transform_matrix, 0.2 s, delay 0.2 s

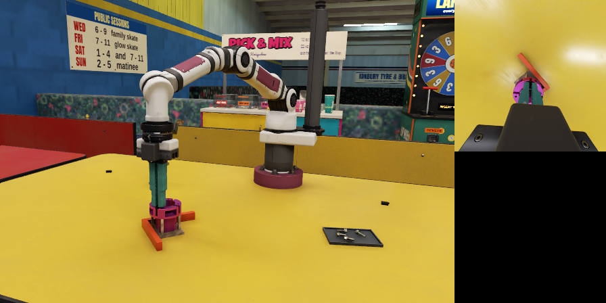R 525 -171 83, 0 0 -100, 1 -100 0, 4. Camera 1145 196 340, -93 -31 -20, -32 95 2
matrix: 1.000 0.013 0.005 0.525 0.013 -1.000 0.001 -0.171 0.005 -0.001 -1.000 0.083; gripper: 0.004

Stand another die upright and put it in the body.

matrix: 1.000 0.013 0.005 0.525 0.013 -1.000 0.001 -0.171 0.005 -0.001 -1.000 0.080; gripper: 0.002
